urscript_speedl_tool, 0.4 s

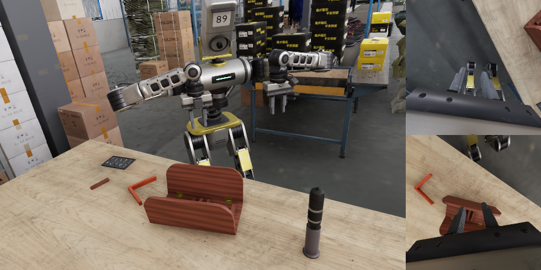R -55 419 974, 1 100 0, 98 0 22, 36. L 265 420 1050, 0 100 0, -98 0 -22, 35. Base. Camera 1462, -4 43 90, 100 10 0

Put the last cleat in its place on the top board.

speedl(in_tool([0.005, -0.009, 0.000, 0.00, 0.00, 0.01]), a=5) # right
rq_move(171) # right
speedl(in_tool([0.003, 0.006, 0.000, 0.00, 0.00, 0.03]), a=5) # left
rq_move(173) # left
set_base([0.052, -0.005, -0.642])
